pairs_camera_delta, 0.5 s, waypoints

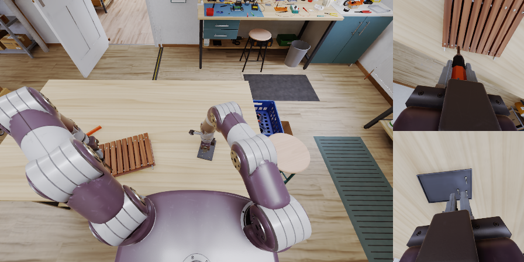R 54 106 997, -1 56 83, -17 82 -55, 12. L -472 118 783, 0 56 83, 95 -26 17, 31. Base. Camera 1714, 0 -55 -83

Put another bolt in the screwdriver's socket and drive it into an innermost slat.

R: position x=+0 y=+0 z=+0 rotation rx=+0.0 ry=-0.1 rz=+0.0 | L: position x=+4 y=+2 z=-1 grip=-31 | base forward=+0 left=+0 turn_left=+0.0
